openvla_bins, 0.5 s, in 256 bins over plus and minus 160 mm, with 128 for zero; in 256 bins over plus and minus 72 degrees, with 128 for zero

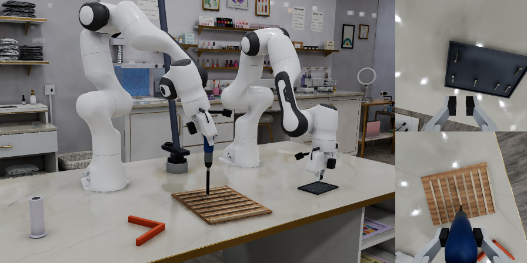R 38 31 1389, 32 91 25, 24 18 -95, 34. L 480 180 1595, -7 98 16, 63 -8 77, 14. Camera 509, 1 -98 -17

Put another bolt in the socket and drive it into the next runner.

128 129 128 128 128 128 1 143 144 138 129 136 125 44
